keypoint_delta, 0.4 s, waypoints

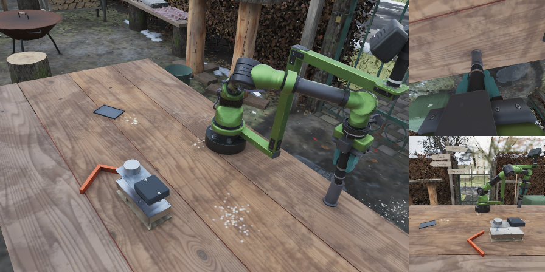R 463 581 746, 12 99 10, -60 -1 80, 33. Camera 756, 4 56 82, 100 -7 0

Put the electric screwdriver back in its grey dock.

R523502518472502491484503475
